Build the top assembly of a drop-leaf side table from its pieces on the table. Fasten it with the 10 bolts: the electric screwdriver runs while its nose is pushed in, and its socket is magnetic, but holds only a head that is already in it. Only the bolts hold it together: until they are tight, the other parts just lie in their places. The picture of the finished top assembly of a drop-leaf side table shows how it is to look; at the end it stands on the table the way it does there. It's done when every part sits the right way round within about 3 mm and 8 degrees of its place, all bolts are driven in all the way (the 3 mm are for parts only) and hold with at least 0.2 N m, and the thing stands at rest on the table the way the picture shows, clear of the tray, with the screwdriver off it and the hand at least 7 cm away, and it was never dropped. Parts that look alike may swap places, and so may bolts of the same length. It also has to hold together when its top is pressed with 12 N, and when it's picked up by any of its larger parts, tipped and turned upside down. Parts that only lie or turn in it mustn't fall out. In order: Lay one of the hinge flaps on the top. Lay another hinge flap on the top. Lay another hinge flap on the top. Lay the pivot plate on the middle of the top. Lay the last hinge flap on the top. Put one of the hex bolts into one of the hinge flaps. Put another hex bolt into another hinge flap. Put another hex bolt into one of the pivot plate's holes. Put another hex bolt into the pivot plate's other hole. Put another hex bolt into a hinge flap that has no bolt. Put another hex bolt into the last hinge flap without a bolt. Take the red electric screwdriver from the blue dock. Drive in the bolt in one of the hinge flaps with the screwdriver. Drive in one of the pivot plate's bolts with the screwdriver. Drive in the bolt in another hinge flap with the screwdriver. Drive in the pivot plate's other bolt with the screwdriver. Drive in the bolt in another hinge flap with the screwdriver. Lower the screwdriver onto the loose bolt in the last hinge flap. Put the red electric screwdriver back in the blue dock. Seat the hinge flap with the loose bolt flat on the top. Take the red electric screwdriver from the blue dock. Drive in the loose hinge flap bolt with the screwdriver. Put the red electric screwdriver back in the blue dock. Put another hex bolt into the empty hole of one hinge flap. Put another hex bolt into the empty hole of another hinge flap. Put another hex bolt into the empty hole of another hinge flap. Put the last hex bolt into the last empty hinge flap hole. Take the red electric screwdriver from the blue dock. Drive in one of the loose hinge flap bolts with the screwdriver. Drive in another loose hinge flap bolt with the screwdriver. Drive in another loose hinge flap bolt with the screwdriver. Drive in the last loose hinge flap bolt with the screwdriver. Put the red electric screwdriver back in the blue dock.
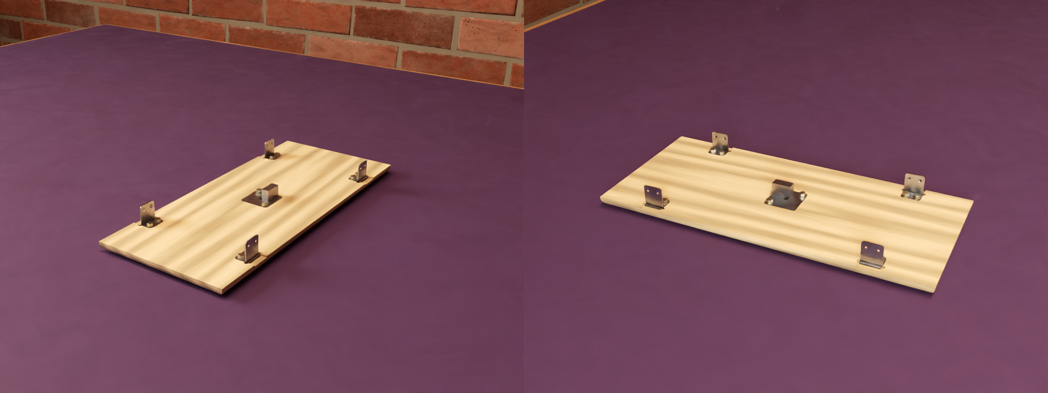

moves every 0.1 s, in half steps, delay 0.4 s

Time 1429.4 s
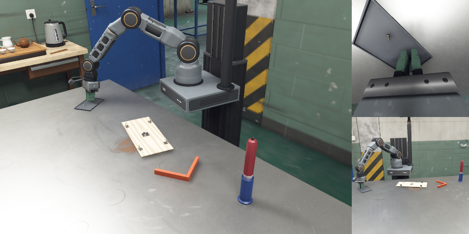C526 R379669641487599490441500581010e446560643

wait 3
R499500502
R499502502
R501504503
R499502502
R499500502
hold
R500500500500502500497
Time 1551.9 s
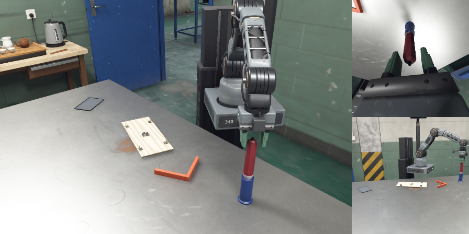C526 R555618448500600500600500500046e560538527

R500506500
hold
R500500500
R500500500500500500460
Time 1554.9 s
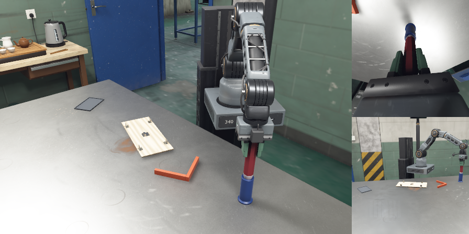C526 R555625447500600500600500500029e560540524

R500420500
R498424499
R496436499
R498454499
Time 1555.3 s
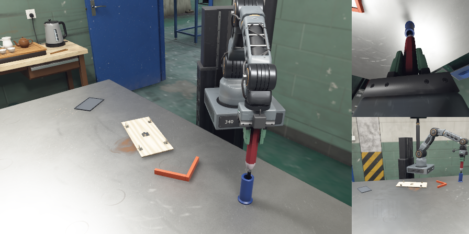C526 R555612448500600500600500500029e560537528

R500474497
hold
R500498500
hold
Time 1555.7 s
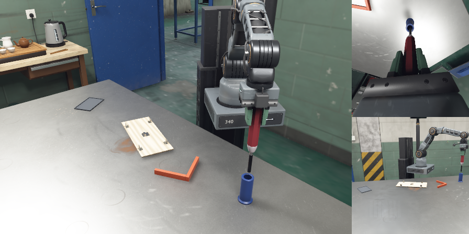C526 R555597447500600500600500500029e560535531

hold
hold
hold
hold
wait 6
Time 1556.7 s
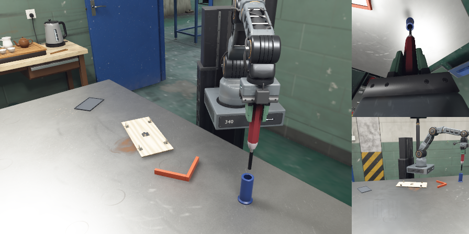C526 R555596447500600500600500500029e561535531

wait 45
R496498505500502500500
R490500512500504500500
R478504526500508500500
R460508540500514500500
R447512555500520500500
R443516567500524500500
R442516571502526501500
R442514571502526501500
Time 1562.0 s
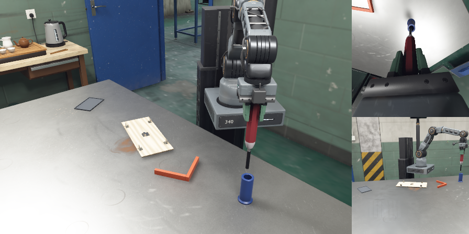C526 R552597450500600500600500496029e560533533

R441514568500524500500
R443516570500526500500
R440516573502526501500
R436514571502526501500
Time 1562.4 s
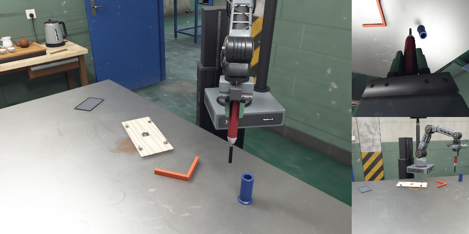C526 R540600463500600500598500479029e557528543

R436514571500526500500
R437516573500524500500
R440514575500524500500
R442510577502526501500
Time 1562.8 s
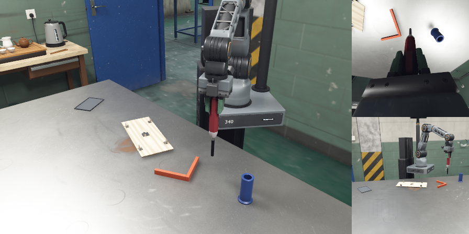C526 R526605481500600500591500459029e555524555

R442510574502526501500
R442514571500526500500
R441518568500524500500
R440516567502524501500
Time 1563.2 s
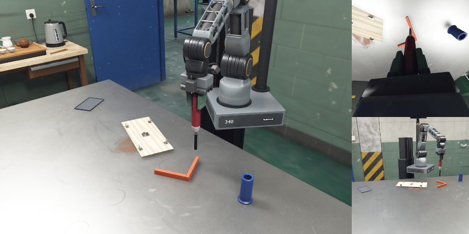C526 R513608497500600499582500443029e555522562

R441514563502524501500
R446514557500524500500
R458512546500518500500
R473508532502512501500
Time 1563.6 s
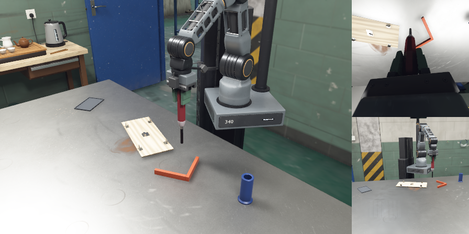C526 R500612512500600499569500428029e553522565

R484504518502506501500
hold
R499498502
hold
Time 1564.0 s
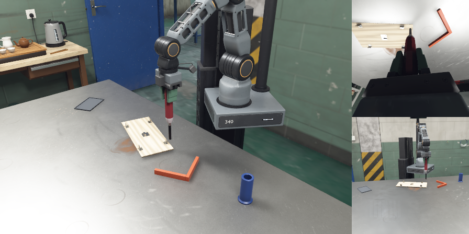C526 R490615524500600499558500418029e550523566

hold
hold
hold
hold
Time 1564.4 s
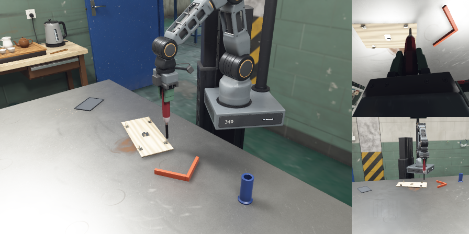C526 R489615525499600500556500417029e550523566

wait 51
R497500500
R490504502
R479508506
R468512509
R471518509
R485526505
R496524502
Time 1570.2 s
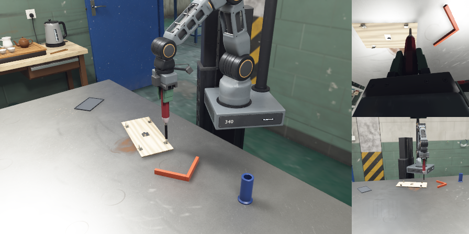C526 R487617526500600500556500417029e548523565

R500518500
hold
hold
R500498500
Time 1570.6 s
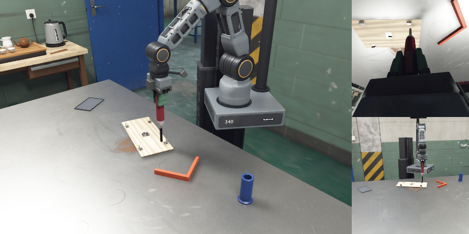C526 R483622527500600500556500417029e543525563

R500500500
hold
hold
hold
hold
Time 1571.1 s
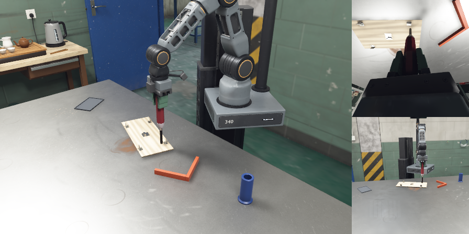C526 R483623527499600500556500417029e543525563

hold
R500502500
R499504502
R500504503
R500506503
R502506501
R500498500
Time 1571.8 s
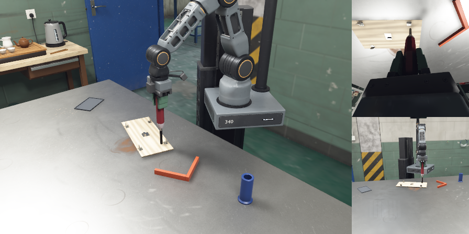C526 R483624527499600500556500417029e542525562

hold
hold
hold
hold
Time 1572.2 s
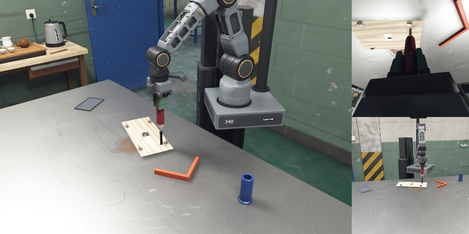C526 R483625527499600500556500417029e542525562

hold
hold
hold
hold
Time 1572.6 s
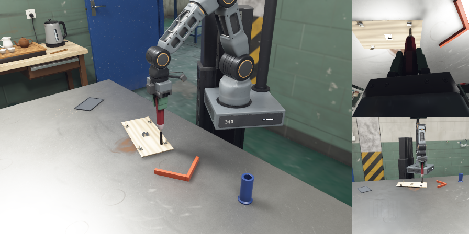C526 R483624527500600500556500417029e542525562

hold
hold
hold
hold
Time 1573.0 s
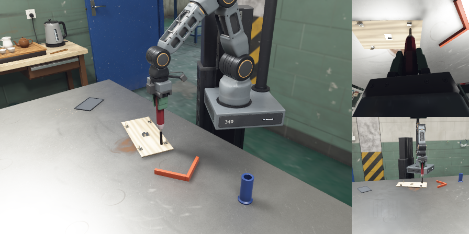C526 R483624527500600500556500417029e542525562

hold
R500496500
R500490500
R500486500
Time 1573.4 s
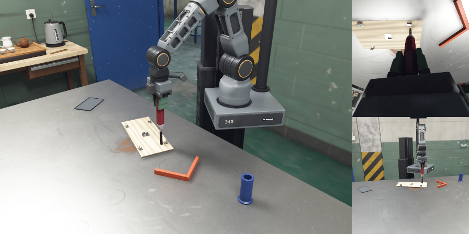C526 R483624527500600500556500417029e542525562

R500484500
R500488500
hold
hold
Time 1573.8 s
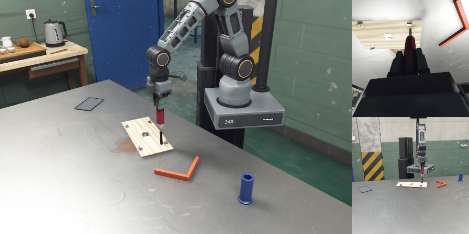C526 R482623527500600500556500417029e543525563

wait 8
R504498501
R507498504
R515500505
R519500506
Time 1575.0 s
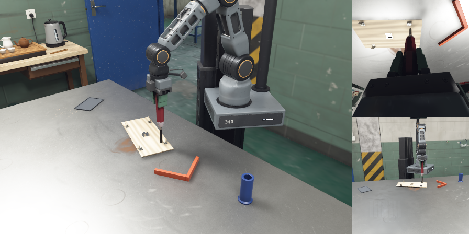C526 R482622527500600500556500417029e543524563

R517498504
R510498503
hold
R502498501
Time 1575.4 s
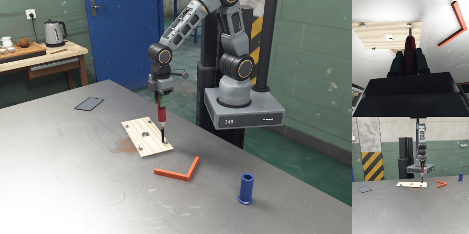C526 R485622528499600500556500417029e545524564

hold
hold
hold
hold
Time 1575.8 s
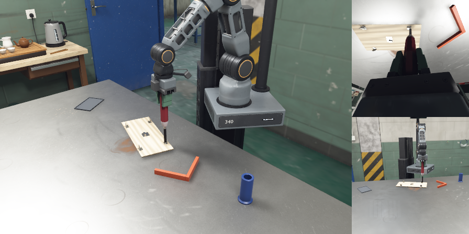C526 R487622529499600500556500417029e546523565

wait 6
R498500499
R498502499
R500502500
R500502500
R500502500
R500502500
R500498500
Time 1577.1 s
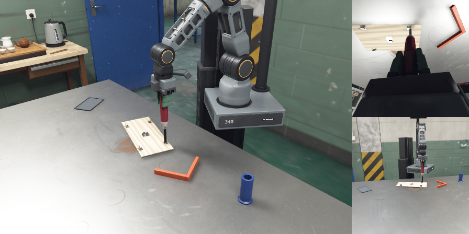C526 R486622529500600500556500417029e546524564

hold
hold
hold
hold
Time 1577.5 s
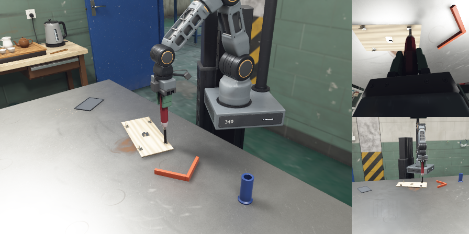C526 R486623529500600500556500417029e546524564

hold
hold
hold
hold
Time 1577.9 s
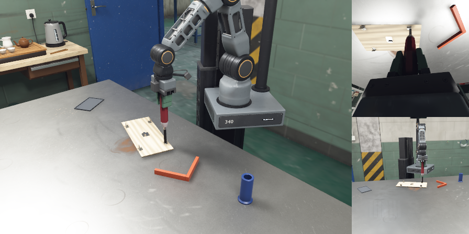C526 R486623529500600500556500417029e546524564

hold
hold
hold
hold
hold
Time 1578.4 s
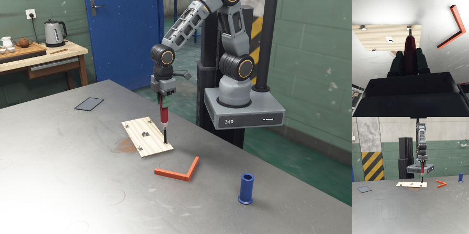C526 R486623529500600500556500417029e546524564

R502500501
R504502501
R504504501
R504506501
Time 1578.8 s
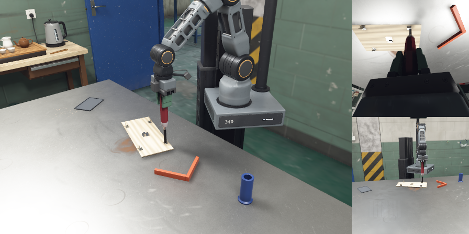C526 R486623529500600500556500417029e546524564

R503506503
R500506503
hold
R499504502
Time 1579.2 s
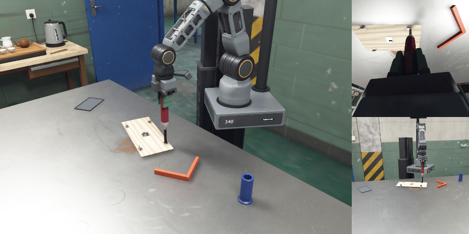C526 R487623529499600500556501417029e546524565

hold
R500504500
R501506498
R503506497
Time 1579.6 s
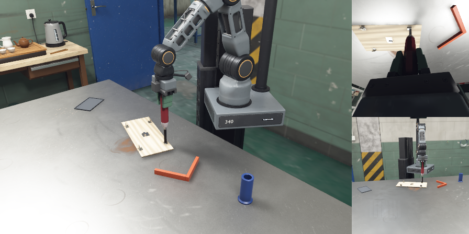C526 R487623529499600500556500417029e546524565

hold
R503504500
R502502501
hold
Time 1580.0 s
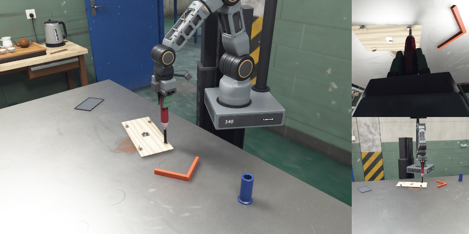C526 R487623529499600500556501417029e546524564

R499502502
R497500500
R498498499
hold
